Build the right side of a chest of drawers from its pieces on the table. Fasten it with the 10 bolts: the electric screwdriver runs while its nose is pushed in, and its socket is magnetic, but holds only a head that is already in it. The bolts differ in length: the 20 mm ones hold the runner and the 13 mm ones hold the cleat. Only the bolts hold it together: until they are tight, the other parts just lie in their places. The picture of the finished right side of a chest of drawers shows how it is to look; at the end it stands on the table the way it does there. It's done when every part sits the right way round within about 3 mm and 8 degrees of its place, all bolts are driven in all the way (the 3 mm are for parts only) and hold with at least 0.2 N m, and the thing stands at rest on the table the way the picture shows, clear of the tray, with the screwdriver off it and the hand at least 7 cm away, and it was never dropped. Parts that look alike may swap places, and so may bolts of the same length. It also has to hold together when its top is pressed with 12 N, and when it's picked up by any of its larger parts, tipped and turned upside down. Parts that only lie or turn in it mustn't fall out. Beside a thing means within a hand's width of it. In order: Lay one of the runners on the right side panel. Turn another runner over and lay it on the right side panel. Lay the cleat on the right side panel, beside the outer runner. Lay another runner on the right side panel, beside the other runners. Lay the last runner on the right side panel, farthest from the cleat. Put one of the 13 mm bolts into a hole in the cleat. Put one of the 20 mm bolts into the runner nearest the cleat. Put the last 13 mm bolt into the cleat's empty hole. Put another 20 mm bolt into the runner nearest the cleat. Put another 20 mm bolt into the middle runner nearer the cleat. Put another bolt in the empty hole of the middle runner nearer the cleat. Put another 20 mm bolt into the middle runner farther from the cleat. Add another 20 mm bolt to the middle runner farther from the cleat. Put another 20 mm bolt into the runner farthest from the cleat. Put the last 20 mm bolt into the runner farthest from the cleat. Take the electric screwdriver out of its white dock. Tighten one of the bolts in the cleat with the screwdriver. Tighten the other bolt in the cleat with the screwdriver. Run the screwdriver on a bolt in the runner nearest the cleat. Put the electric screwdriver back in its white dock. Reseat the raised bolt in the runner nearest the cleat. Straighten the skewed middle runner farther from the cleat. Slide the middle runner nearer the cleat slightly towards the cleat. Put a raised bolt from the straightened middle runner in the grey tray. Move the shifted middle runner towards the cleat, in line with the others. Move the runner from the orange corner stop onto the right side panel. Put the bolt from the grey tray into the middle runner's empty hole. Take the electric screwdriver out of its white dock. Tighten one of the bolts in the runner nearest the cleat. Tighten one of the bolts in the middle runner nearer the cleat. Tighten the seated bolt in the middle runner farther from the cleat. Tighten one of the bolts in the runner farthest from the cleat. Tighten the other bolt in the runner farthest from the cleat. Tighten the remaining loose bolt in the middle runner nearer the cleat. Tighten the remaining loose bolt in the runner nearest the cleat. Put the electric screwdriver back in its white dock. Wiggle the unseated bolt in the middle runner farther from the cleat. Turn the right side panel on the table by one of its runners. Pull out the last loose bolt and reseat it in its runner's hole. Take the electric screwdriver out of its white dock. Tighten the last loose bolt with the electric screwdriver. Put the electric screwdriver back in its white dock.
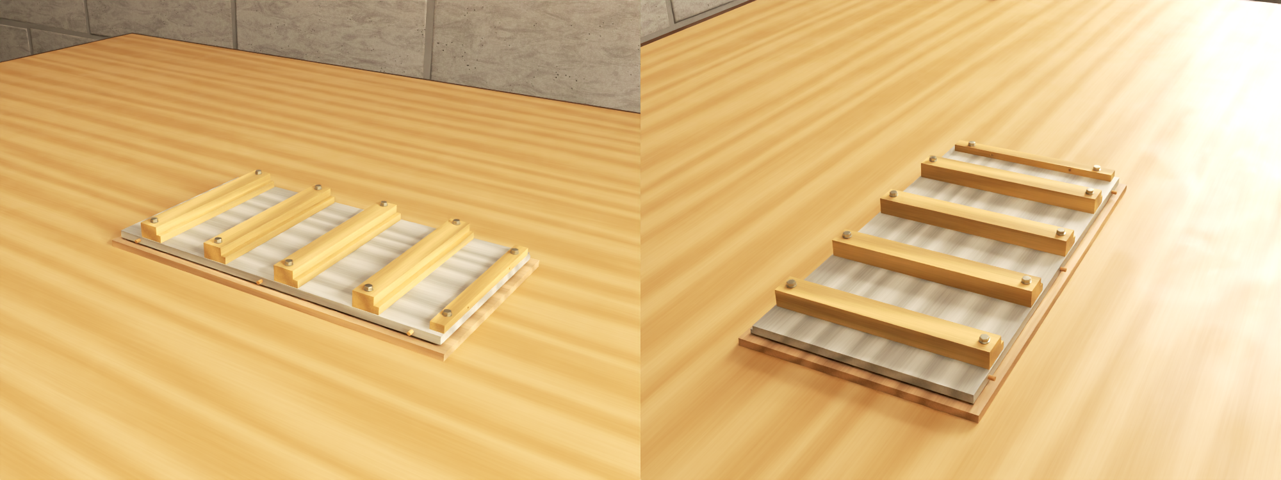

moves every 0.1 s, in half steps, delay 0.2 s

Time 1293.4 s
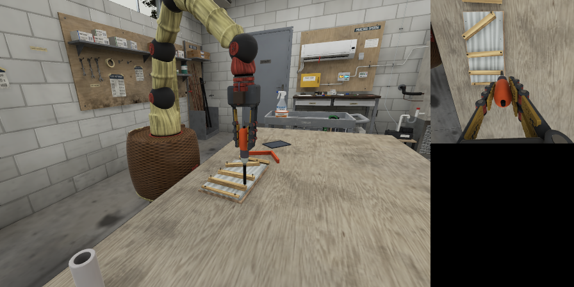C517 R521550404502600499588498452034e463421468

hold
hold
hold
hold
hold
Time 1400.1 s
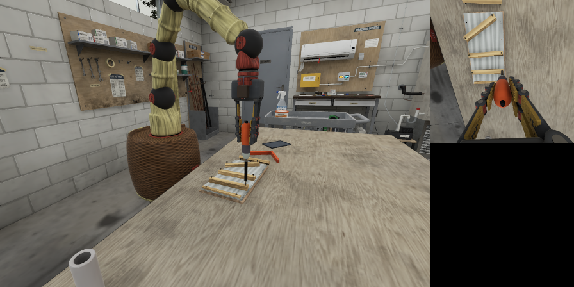C517 R523546406499600496588499452034e463419471

hold
hold
hold
hold
hold
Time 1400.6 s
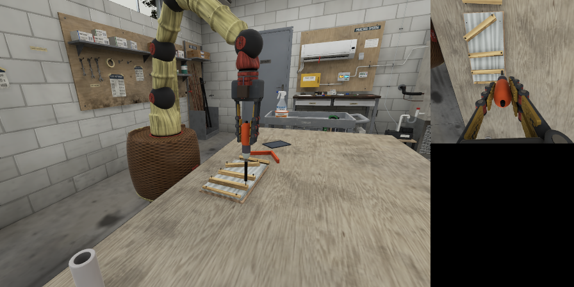C517 R523546406499600496588499452034e463419471

hold
hold
hold
hold
hold
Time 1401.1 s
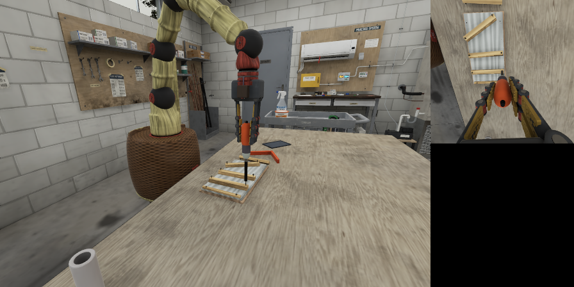C517 R523546406499600496588499452034e463419471

hold
hold
hold
hold
hold
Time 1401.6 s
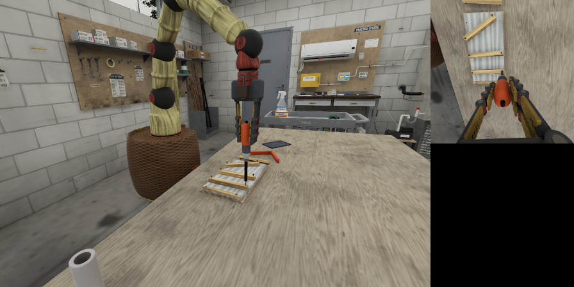C517 R523546406499600496588499452034e463419471

hold
hold
hold
hold
hold
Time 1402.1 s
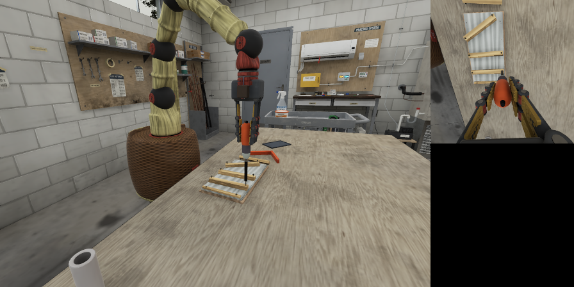C517 R523546406499600496588499452034e463419471

hold
hold
hold
hold
hold
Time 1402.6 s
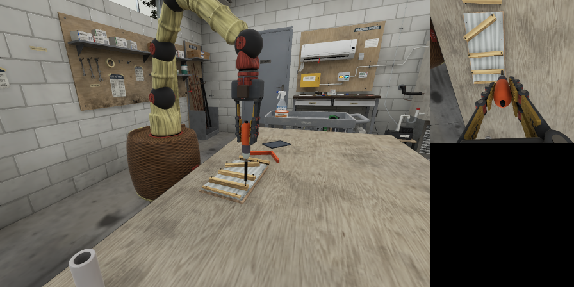C517 R523546406499600496588499452034e463419471

hold
hold
hold
hold
hold
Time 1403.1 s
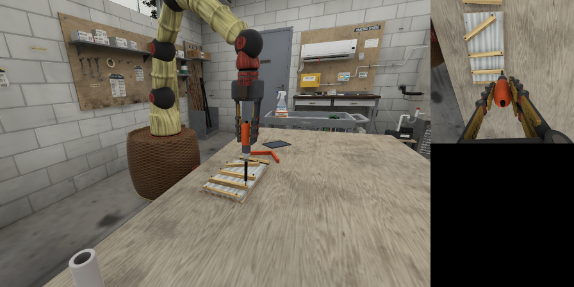C517 R523546406499600496588499452034e463419471

hold
hold
hold
hold
hold
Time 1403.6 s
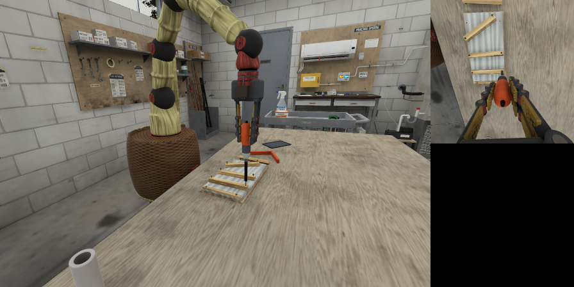C517 R523546406499600496588499452034e463419471

hold
hold
hold
hold
hold
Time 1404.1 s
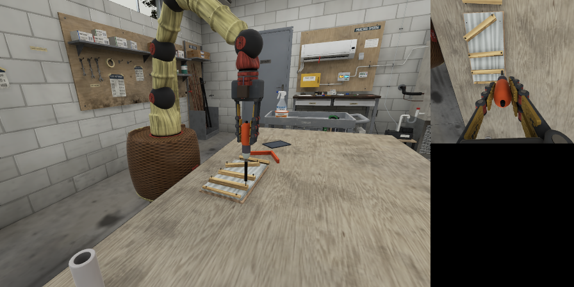C517 R523546406499600496588499452034e463419471

hold
hold
hold
hold
hold
hold
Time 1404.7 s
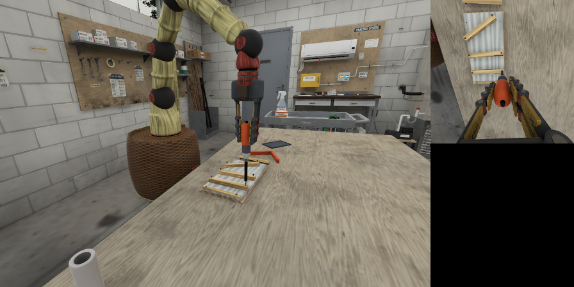C517 R523546406499600496588499452034e463419471

hold
hold
hold
hold
hold
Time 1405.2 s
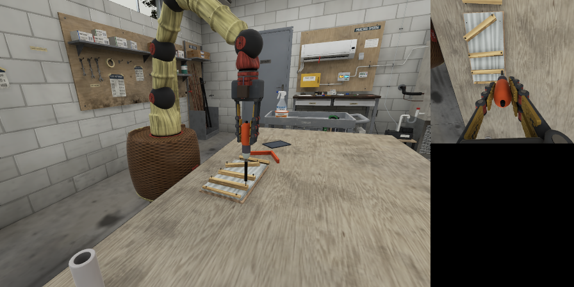C517 R523546406499600496588499452034e463419471

hold
hold
hold
hold
hold
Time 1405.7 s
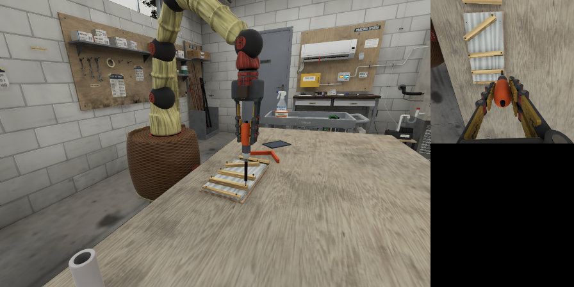C517 R523546406499600496588499452034e463419471

hold
hold
hold
hold
hold
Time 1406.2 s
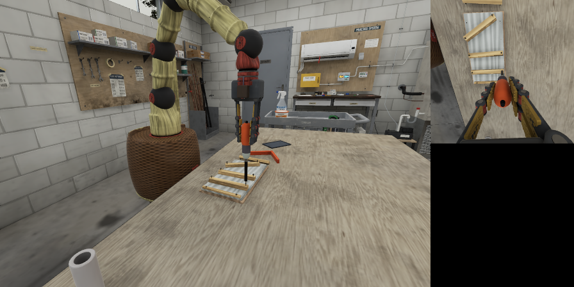C517 R523546406499600496588499452034e463419471

hold
hold
hold
hold
hold
hold
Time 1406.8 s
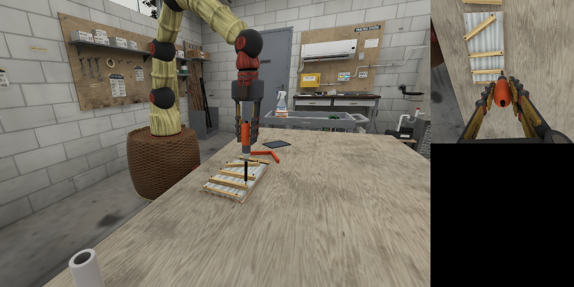C517 R523546406499600496588499452034e463419471

hold
hold
hold
hold
hold
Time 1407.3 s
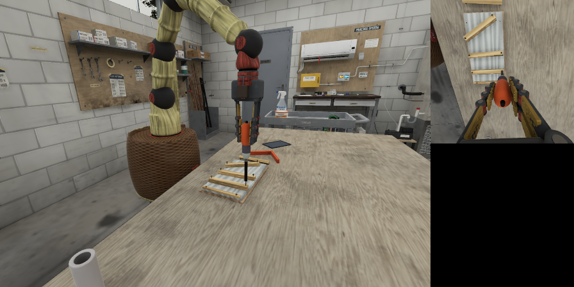C517 R523546406499600496588499452034e463419471

hold
hold
hold
hold
hold
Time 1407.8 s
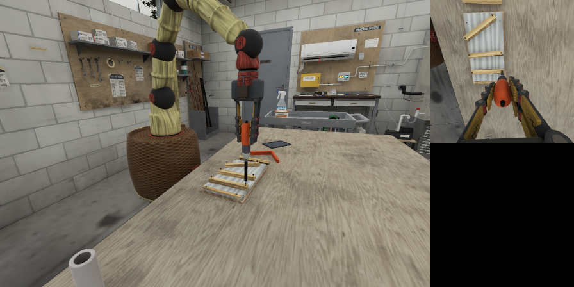C517 R523546406499600496588499452034e463419471

hold
hold
hold
hold
hold
hold
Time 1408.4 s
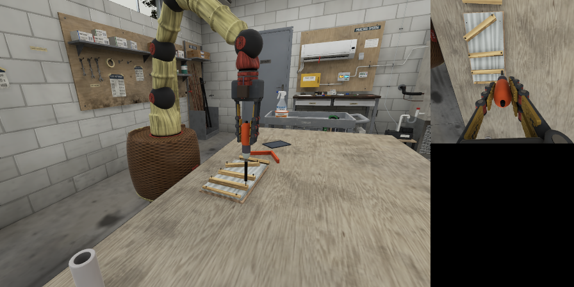C517 R523546406499600496588499452034e463419471

hold
hold
hold
hold
hold
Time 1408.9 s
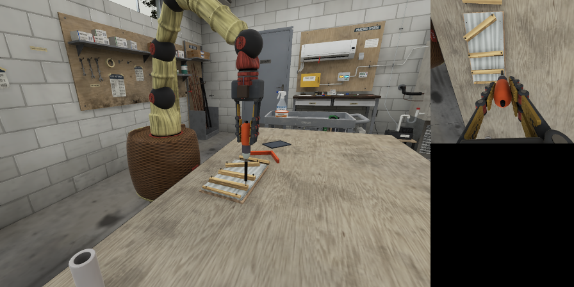C517 R523546406499600496588499452034e463419471

hold
hold
hold
hold
hold
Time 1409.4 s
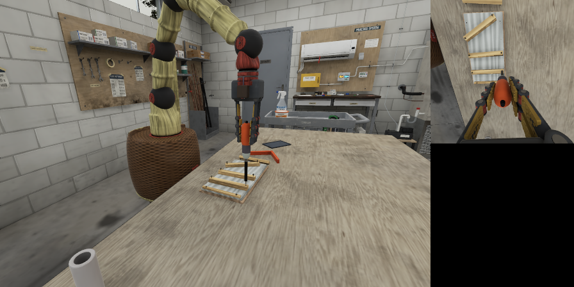C517 R523546406499600496588499452034e463419471

hold
hold
hold
hold
hold
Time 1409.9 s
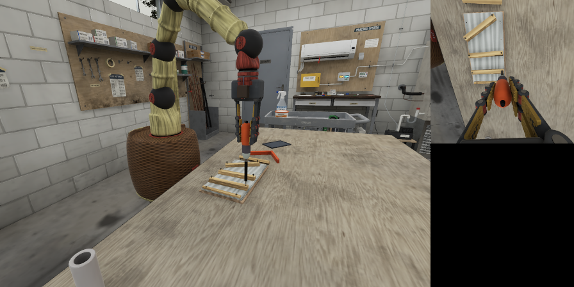C517 R523546406499600496588499452034e463419471

hold
hold
hold
hold
hold
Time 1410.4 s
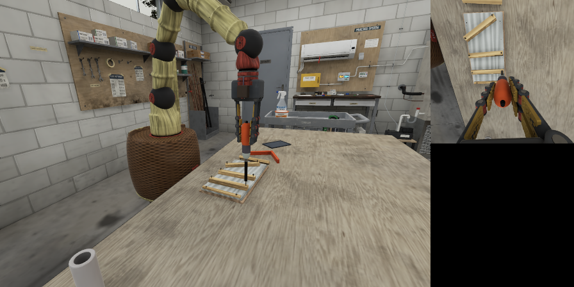C517 R523546406499600496588499452034e463419471

hold
hold
hold
hold
R497496503
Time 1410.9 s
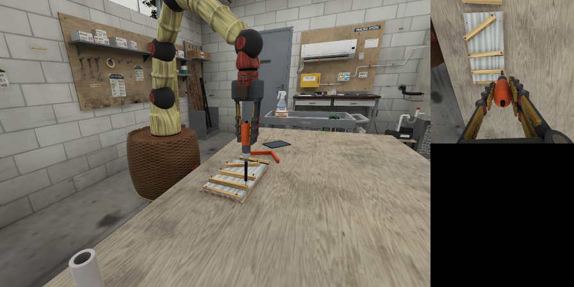C517 R523546406499600496588499452034e463419471

hold
R497496503
hold
R497498501
hold
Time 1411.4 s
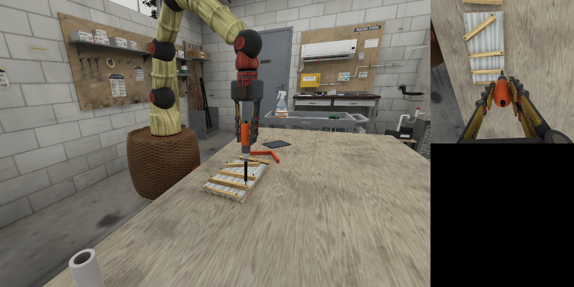C517 R523547406499600495588499452034e463419472

R499498502
hold
R499496502
hold
R500496500
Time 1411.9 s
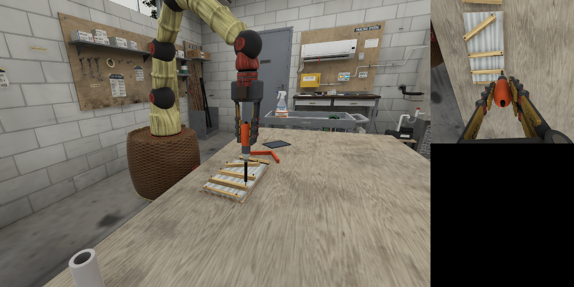C517 R523547406499600495588499452034e463419471

R500494500
hold
R501492503
R501490503
hold
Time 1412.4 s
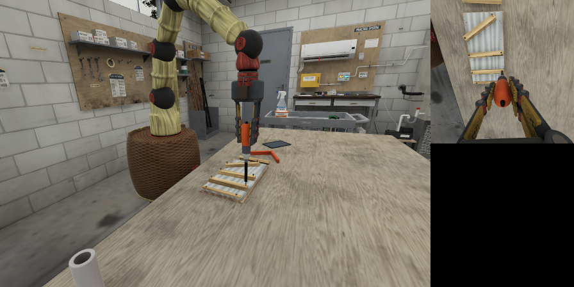C517 R523547406499600496588499452034e463420471

R500492500
R500492500
hold
R499492502499500497500
hold
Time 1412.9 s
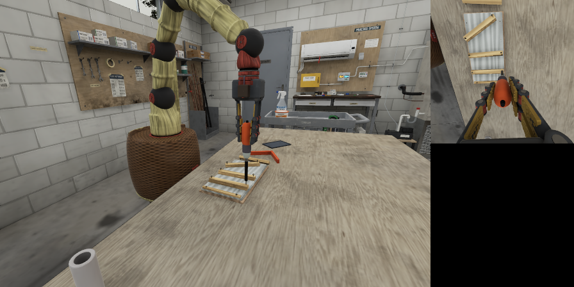C517 R523546406498600496588500452034e463420471

hold
hold
R502494501
hold
hold
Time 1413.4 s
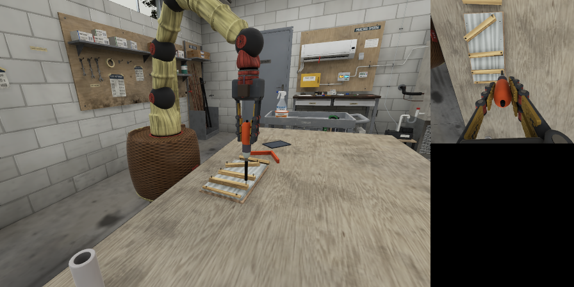C517 R523546406498600496588500452034e463420471

hold
hold
hold
hold
hold
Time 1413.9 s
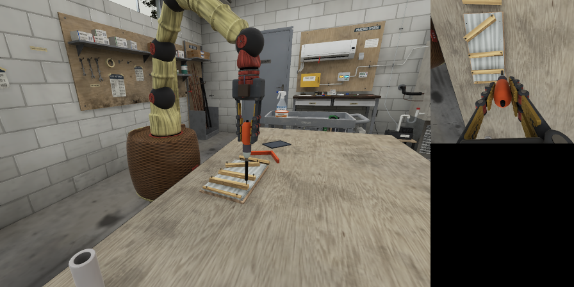C517 R524546406498600496588499452034e463420471

hold
hold
hold
hold
hold
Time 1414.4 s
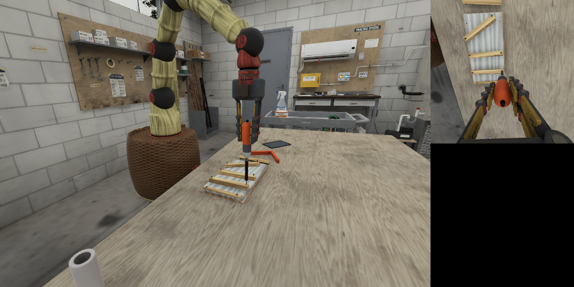C517 R524546406499600496588499452034e463420471

hold
hold
hold
hold
hold
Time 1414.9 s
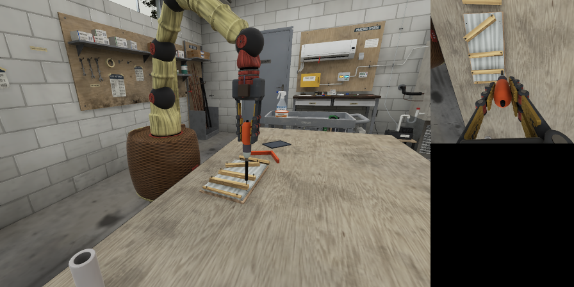C517 R524546406499600496588499452034e463420471

hold
hold
hold
hold
hold
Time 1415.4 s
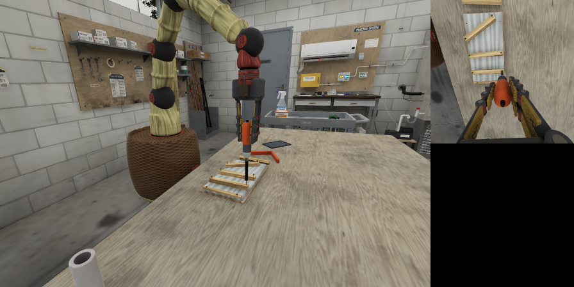C517 R524546406499600496588499452034e463420471

hold
hold
hold
hold
hold
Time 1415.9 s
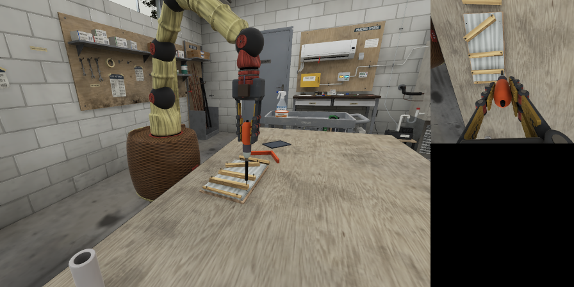C517 R524546406499600496588499452034e463420471

hold
hold
hold
hold
hold
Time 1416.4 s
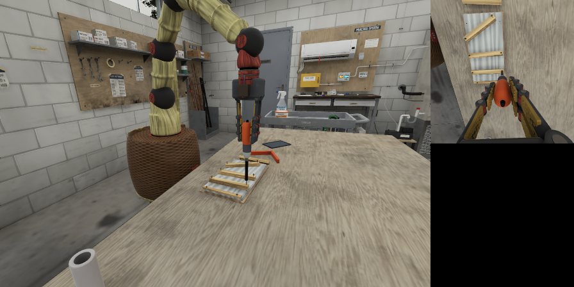C517 R524546406499600496588499452034e463420471

hold
hold
hold
hold
hold
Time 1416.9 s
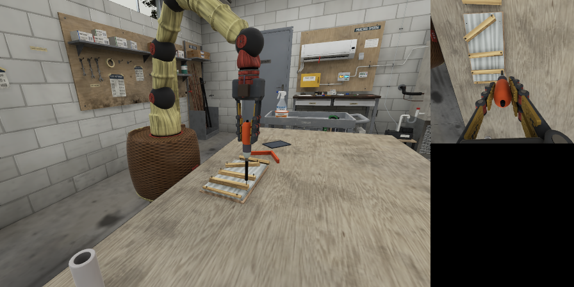C517 R524546406499600496588499452034e463420471

hold
hold
hold
hold
hold
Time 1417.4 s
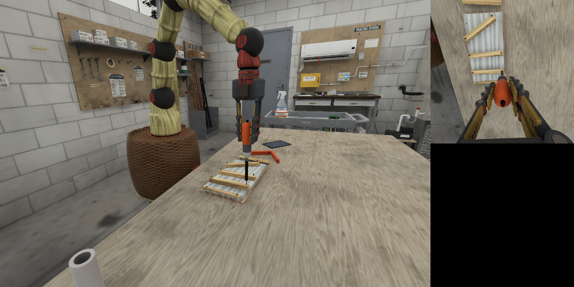C517 R524546406499600496588499452034e463420471

hold
hold
hold
hold
hold
hold
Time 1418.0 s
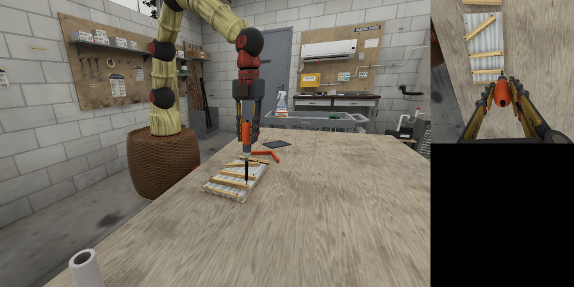C517 R524546406499600496588499452034e463420471

hold
hold
hold
hold
hold
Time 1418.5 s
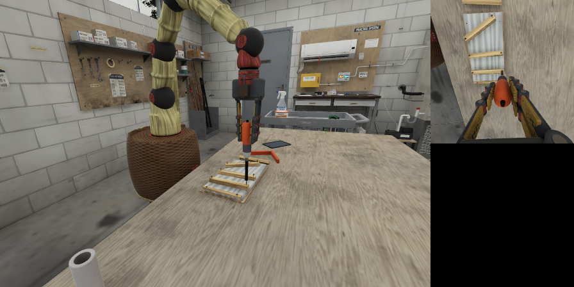C517 R524546406499600496588499452034e463420471

hold
hold
hold
hold
hold
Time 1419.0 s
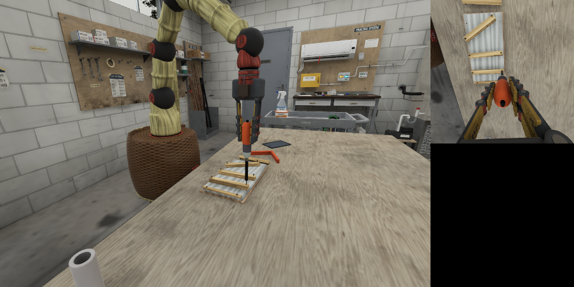C517 R524546406499600496588499452034e463420471

hold
hold
hold
hold
hold
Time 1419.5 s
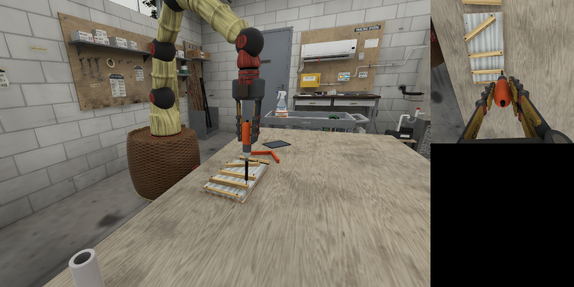C517 R524546406499600496588499452034e463420471

hold
hold
hold
hold
hold
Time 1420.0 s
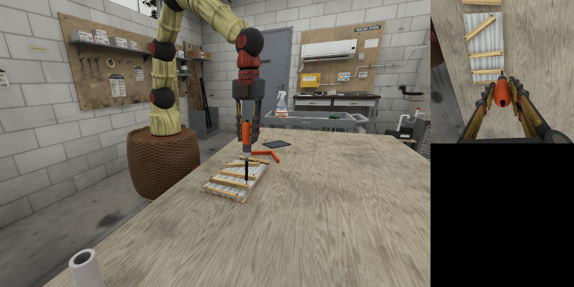C517 R524546406499600496588499452034e463420471

hold
hold
hold
hold
hold
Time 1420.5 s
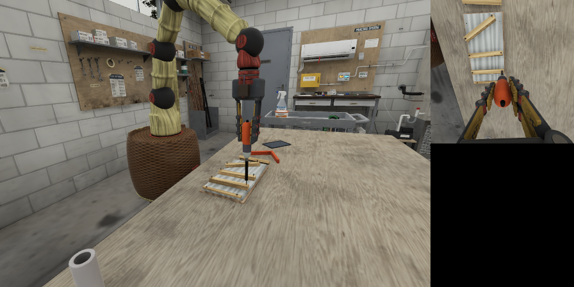C517 R524546406499600496588499452034e463420471

hold
hold
hold
hold
hold
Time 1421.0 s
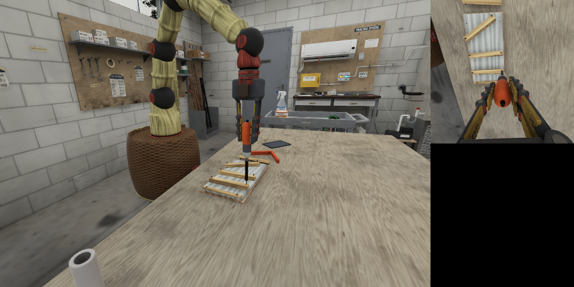C517 R524546406499600496588499452034e463420471

hold
hold
hold
hold
hold
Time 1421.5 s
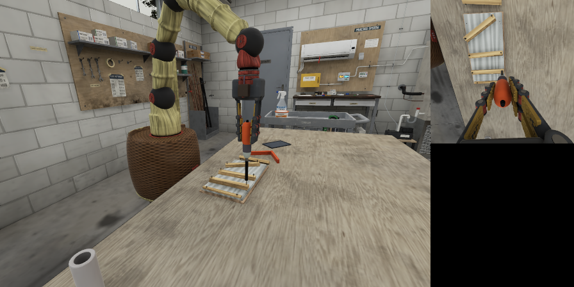C517 R524546406499600496588499452034e463420471

hold
hold
hold
hold
hold
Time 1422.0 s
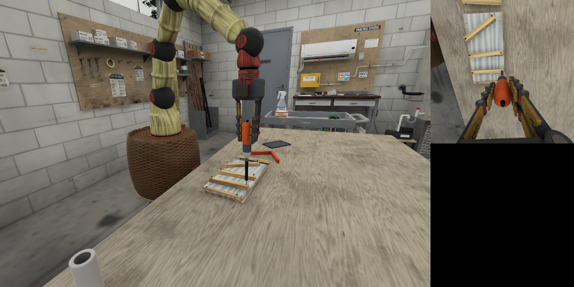C517 R524546406499600496588499452034e463420471

hold
hold
hold
hold
hold
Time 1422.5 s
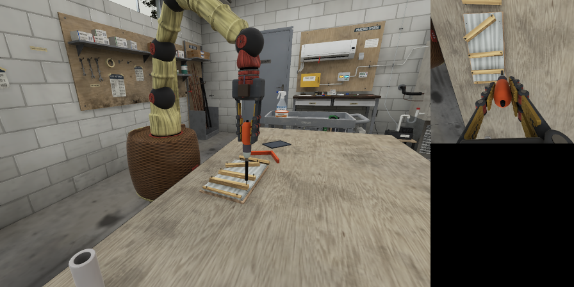C517 R524546406499600496588499452034e463420471

hold
hold
hold
hold
hold
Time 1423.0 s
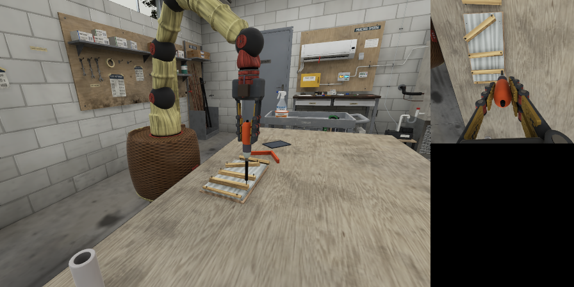C517 R524546406499600496588499452034e463420471

hold
hold
hold
hold
hold
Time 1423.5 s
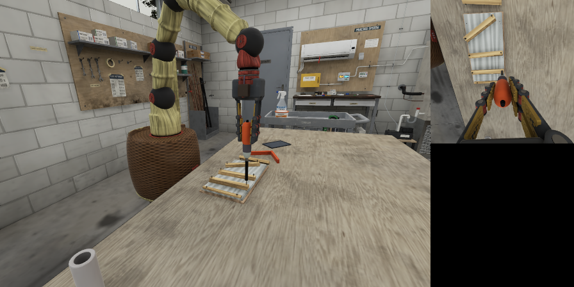C517 R524546406499600496588499452034e463420471

hold
hold
hold
hold
hold
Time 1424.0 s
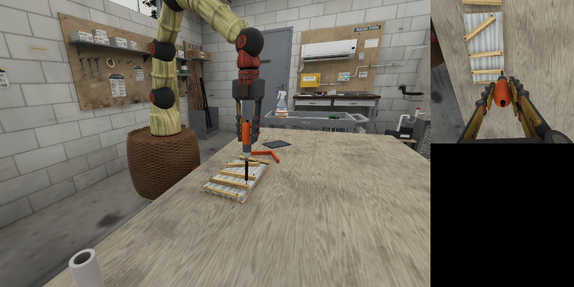C517 R524546406499600496588499452034e463420471

hold
hold
hold
hold
hold
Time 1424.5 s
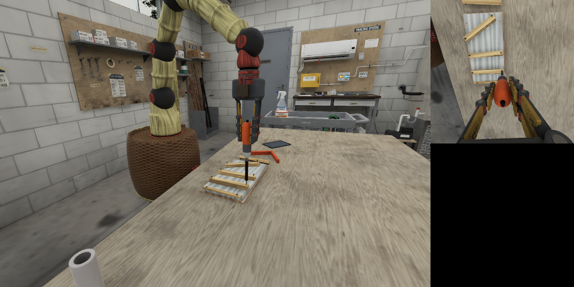C517 R524546406499600496588499452034e463420471

hold
hold
hold
hold
hold
